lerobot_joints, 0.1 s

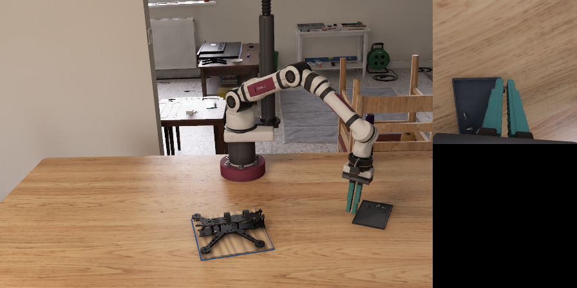R joints -46 58 66 -26 71 -123, 370 343 53, 3 -11 -99, -46 -89 9, 6. Camera 1703 94 830, -92 -10 -38, -9 99 -6
{"j1.pos": -45.6, "j2.pos": 57.8, "j3.pos": 65.9, "j4.pos": -26.3, "j5.pos": 70.5, "j6.pos": -123.3, "grip.pos": 8}

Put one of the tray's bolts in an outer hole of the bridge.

{"j1.pos": -43.3, "j2.pos": 59.8, "j3.pos": 62.1, "j4.pos": -36.1, "j5.pos": 78.1, "j6.pos": -120.1, "grip.pos": 0}
